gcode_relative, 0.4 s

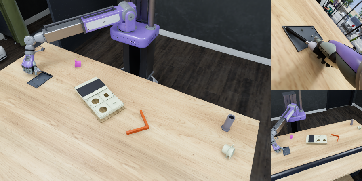R 721 -393 -6, 0 1 -100, 94 35 0, 0, tips 64 97 78, 22 46 87, 5 37 82, -11 35 78, -28 41 74. Base. Camera 1430 808 1021, -63 -33 -71, -47 88 1

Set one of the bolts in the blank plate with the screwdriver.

G91 G1 X0.0 Y0.1 Z-1.4 A0.6 B0.0 C0.0 S0.0
M100 (index) 0.0 -0.8 -1.1
